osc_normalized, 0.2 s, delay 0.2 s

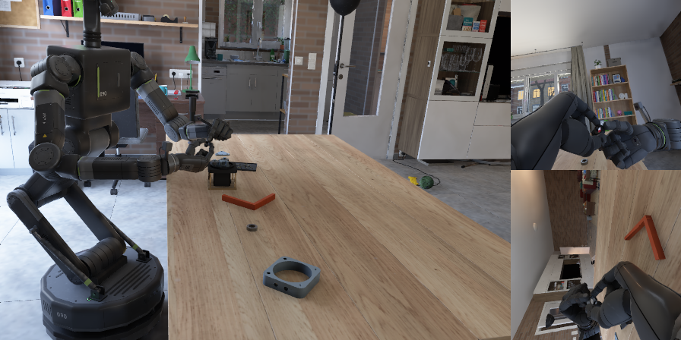R 553 -119 186, 0 90 43, 86 22 -46, 5, tips 15 31 124, 16 60 125, 7 44 67, -10 41 59, -21 40 54. L 551 -102 192, 3 -91 -41, -50 34 -80, 5, tips 15 -32 125, 16 -61 126, 7 -44 66, -10 -42 59, -22 -41 54. Base. Camera 1132 -1343 536, -30 90 -31, 94 33 5

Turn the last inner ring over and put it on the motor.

[0.000, 0.000, 0.000, 0.000, 0.000, 0.000, 0.81, -0.003, -0.014, 0.001, -0.001, 0.011, 0.000, 0.000, 0.000, 0.000, 0.000, 0.000, 0.000, 0.000, 0.000, 0.000, 0.000, 0.000, 0.000, 0.000, 0.000, 0.000, 1.00, 0.000, 0.000, 0.000, 0.000, 0.000, 0.000, 0.000, 0.000, 0.000, 0.000, 0.000, 0.000, 0.000, 0.000, 0.000, 0.000, 0.000, 0.000]
